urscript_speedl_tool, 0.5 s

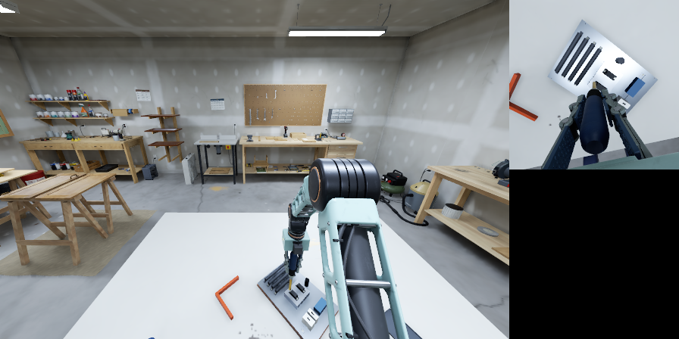R 161 657 516, 0 100 0, 100 0 0, 29. Base. Camera 851, 0 37 93, 100 0 0

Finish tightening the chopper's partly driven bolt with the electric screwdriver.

speedl(in_tool([-0.007, 0.006, 0.005, 0.00, 0.00, 0.00]), a=5)
rq_move(227)
set_base([0.000, 0.000, 0.000])
